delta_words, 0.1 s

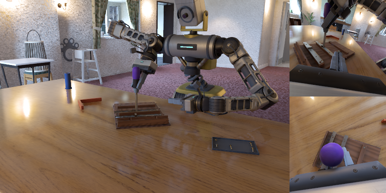R -38 240 1083, -39 85 -35, -66 0 75, 29. L 120 303 1057, -80 9 60, 60 0 80, 2. Base. Camera 1151, 0 26 97, 100 0 0

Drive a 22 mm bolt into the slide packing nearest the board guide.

R down 4 tipaway 0 close 29 L right 0 close 2
